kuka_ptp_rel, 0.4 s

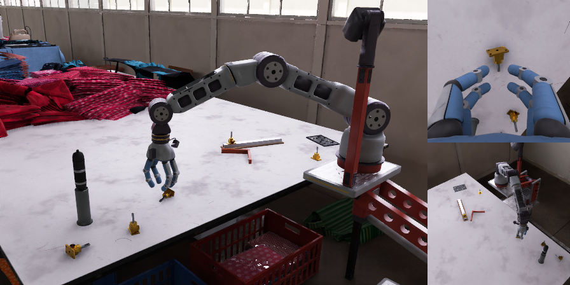R joints -61 61 55 2 63 -136, 653 664 67, -2 3 -100, -96 -29 1, 32, tips 18 -24 146, 18 24 147, -18 24 147, -18 -24 146. Torso joints 355. Base. Camera -362 1336 635, 70 -63 -33, -66 -75 2

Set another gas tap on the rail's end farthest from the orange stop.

PTP_REL {A1 -0.18, A2 0.54, A3 -0.06, A4 -0.46, A5 -0.34, A6 -1.22}
GRIP(31.4)
